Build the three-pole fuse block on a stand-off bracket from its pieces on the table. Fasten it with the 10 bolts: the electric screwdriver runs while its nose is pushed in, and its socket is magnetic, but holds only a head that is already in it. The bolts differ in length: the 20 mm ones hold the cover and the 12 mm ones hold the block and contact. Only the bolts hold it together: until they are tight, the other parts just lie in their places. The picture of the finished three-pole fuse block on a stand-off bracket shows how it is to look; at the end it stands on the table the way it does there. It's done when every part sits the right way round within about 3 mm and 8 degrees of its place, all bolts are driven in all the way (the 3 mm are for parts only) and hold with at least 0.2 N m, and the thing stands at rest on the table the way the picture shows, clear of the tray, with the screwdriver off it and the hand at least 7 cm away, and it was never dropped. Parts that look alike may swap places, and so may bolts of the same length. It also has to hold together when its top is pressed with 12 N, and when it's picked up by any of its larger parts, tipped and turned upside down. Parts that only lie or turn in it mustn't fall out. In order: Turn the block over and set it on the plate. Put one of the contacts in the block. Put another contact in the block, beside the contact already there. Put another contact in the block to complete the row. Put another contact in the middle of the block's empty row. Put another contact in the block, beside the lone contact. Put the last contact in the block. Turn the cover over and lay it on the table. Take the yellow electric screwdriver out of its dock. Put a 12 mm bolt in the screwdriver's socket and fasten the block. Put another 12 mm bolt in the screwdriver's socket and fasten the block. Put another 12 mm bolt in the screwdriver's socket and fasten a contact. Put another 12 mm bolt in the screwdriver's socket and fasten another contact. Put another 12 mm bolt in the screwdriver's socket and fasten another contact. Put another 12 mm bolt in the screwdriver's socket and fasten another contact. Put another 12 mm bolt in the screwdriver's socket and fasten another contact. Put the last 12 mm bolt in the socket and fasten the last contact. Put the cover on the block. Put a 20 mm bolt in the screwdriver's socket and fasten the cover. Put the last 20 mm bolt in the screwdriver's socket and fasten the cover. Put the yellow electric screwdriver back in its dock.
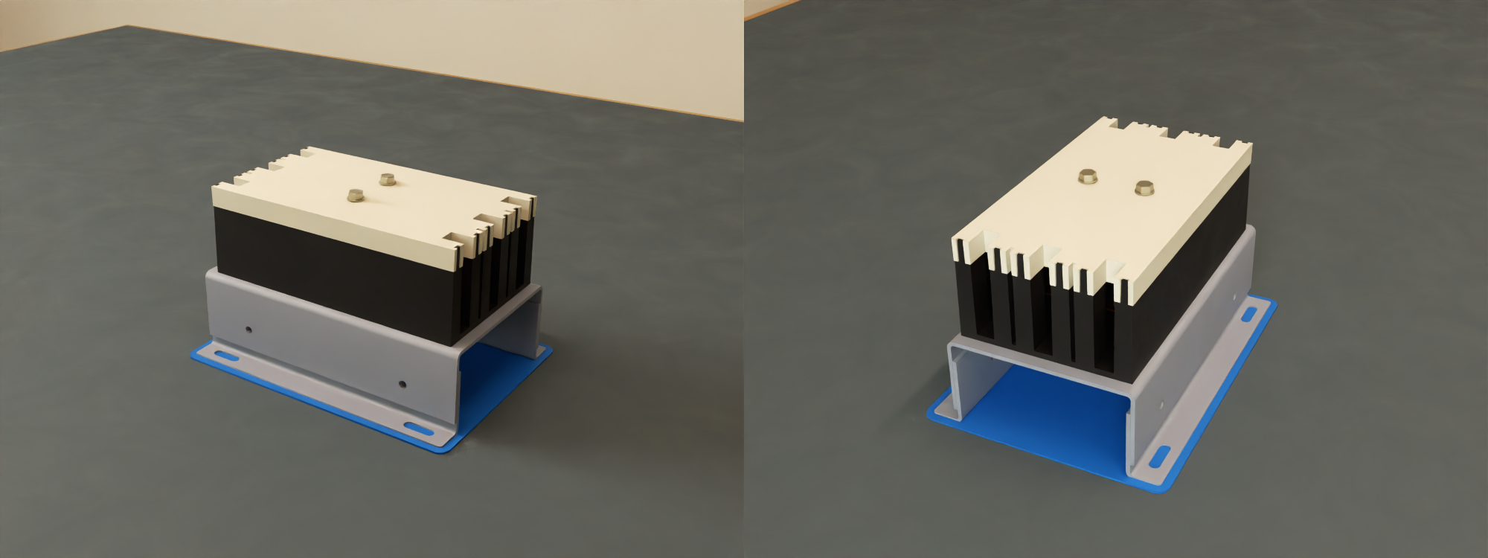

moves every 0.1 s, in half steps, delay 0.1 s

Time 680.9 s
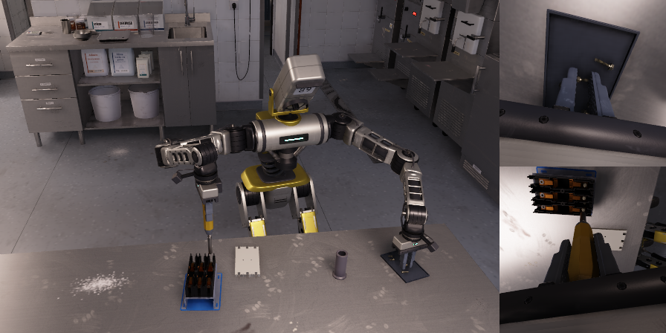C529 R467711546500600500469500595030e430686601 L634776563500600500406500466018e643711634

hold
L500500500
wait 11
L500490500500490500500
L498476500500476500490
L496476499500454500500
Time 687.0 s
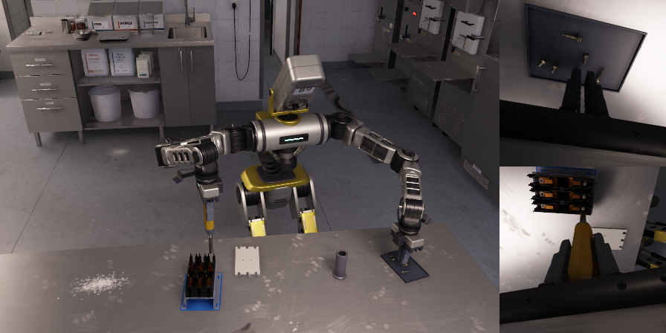C529 R470710546500600500470500595030e432683600 L630771562500600500535500406007e642711634

R579458513e537444486 L505524505
R587460514e541440487 L502514502
R590468517e545444488 L500508500
R592478519 L498506500
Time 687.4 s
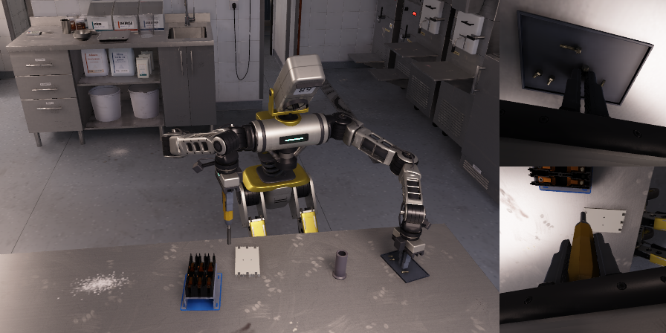C529 R487702549500600500470500595030e440671597 L631775563499600499536500407007e642713634

R594484519 L500504502500500500493
R598488518
R600490518
R600492518
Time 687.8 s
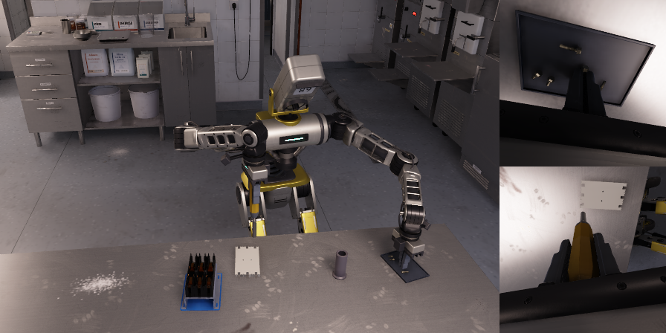C529 R507699553499600500470500595030e453666591 L631776563499600499536500407003e642714634

R598494518
R598500518e572480487
R596504518
R594508519
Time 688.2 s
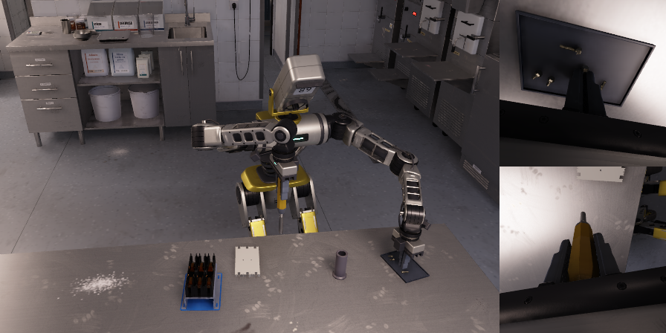C529 R529699557500600500470500595030e469662588 L631776563499600499536500407003e642714634

R590514519
R583520515
R573524511
R559522509
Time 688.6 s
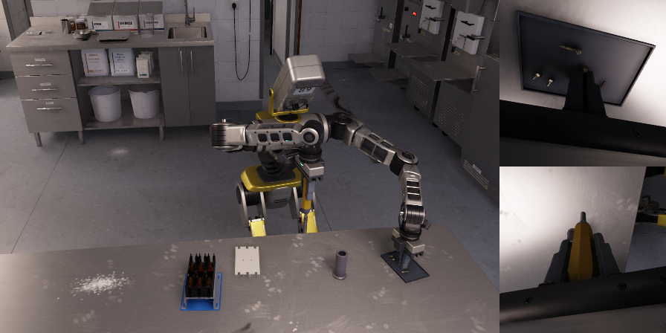C529 R546702560499600500470500595030e480662586 L631776563499600499536500407003e642714634

R547518509
R533510506
R522506504
R511504504
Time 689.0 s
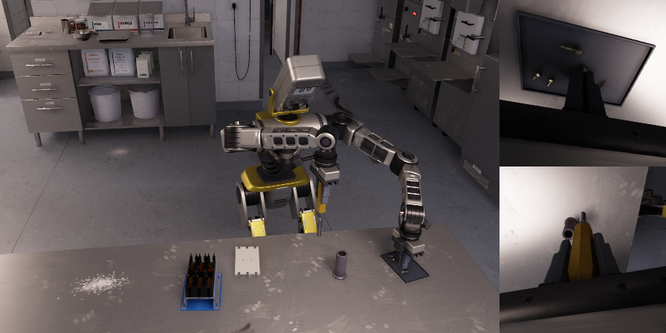C529 R557706562500600500470500595030e490664586 L631776563499600499536500407003e642714634

R508504503
R506500501
hold
R500498500
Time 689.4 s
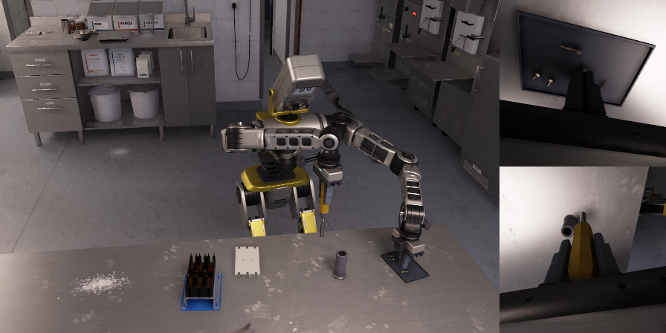C529 R559707562500600500470500595030e492664586 L631776563499600499536500407003e642714634

hold
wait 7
R500504500 L496490499498502500500
R500518500 L490468500494508499500
R500526502 L469456500485520495500
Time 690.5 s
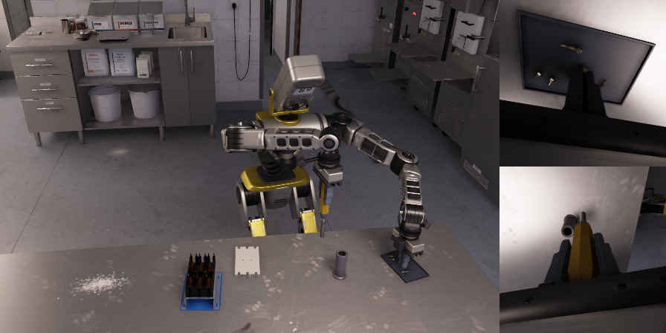C529 R558709562500600500470500595030e491665586 L630773563500600497533498406003e643713635

R500520502 L437466501471542491500
R502510502 L414480502460556485500
L408486503457562480500
L408484503458560476500
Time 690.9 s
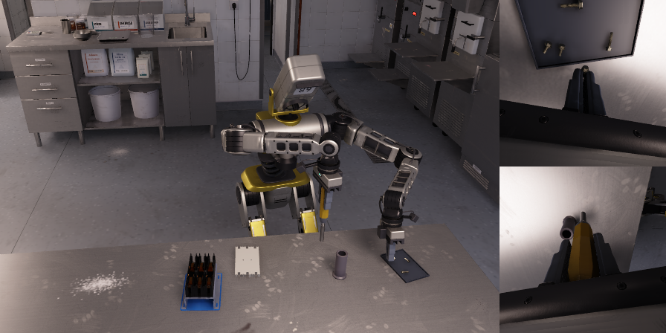C529 R559712563500600500470500595030e491666585 L614767563505595470495471405003e649712642

L410486504459558470500
L409484506459556466500
L408482505460554462500e487504483
L408480505459552456500
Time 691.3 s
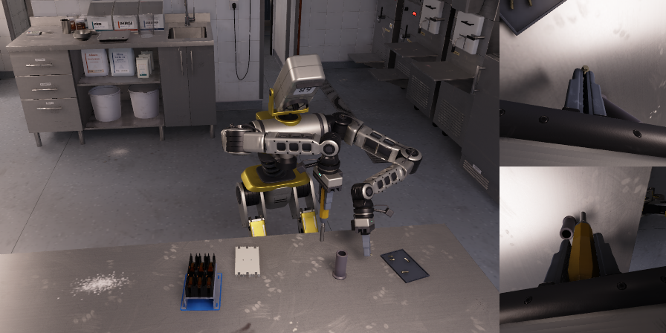C529 R559712563500600500470500595030e491666585 L595764565508580441449452428003e648714641

L408478505458548452500
L415480507464538455500e455492447
L432484506472526464500e448428427
L451486503481518472500e432376418
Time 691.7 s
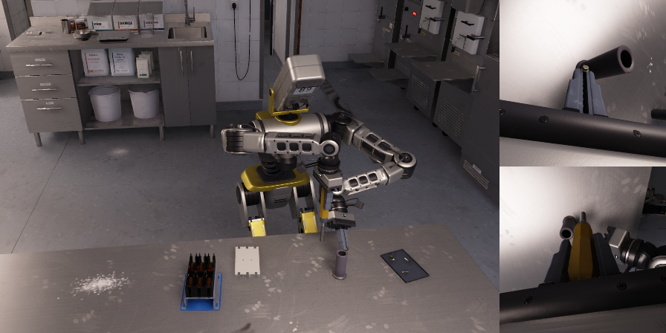C529 R559712563500600500470500595030e491666585 L578760566510560421420458458003e641714634

L463490503485516473500e412370427
Re500496502 L464492506483514470500e395394438
L450490509477516461500e364426442
L431484510470520452500e347458449
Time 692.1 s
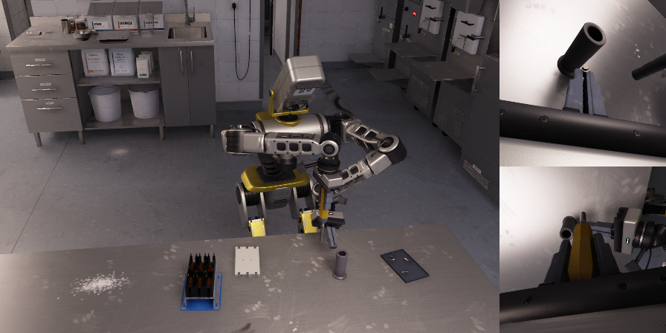C529 R559712563500600500470500595030e491665585 L567757567511543410406475476003e615686615

R498500500 L433488500472518452500
L447490488477512461500e404508482
L473500479486506477500
L493504474e478500498
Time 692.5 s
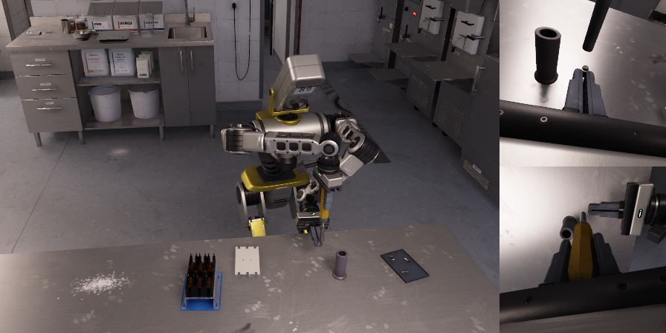C529 R558712563500600500469500595030e491665585 L557756565512524404401499488003e594686610

L502504478
L501502486
hold
hold
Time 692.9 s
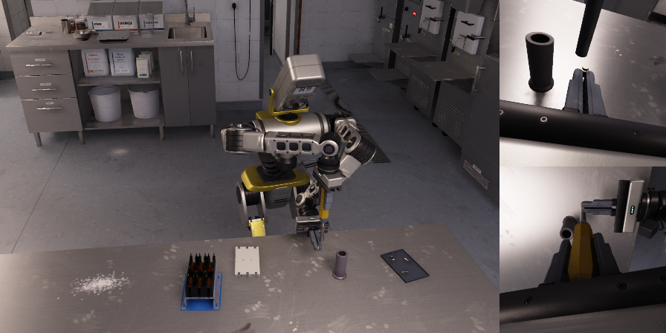C529 R559712563500600500469500595030e490665585 L557756562512523403401499488003e594686610

L500500500
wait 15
R494504499
R488512498
R487514495
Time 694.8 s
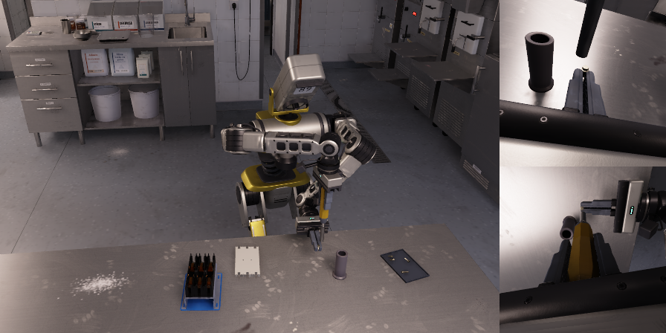C529 R558713563500600500469500595030e489666585 L557756562512524404401499488003e594686610

R491510496
R496508497
R500508500
R500506500
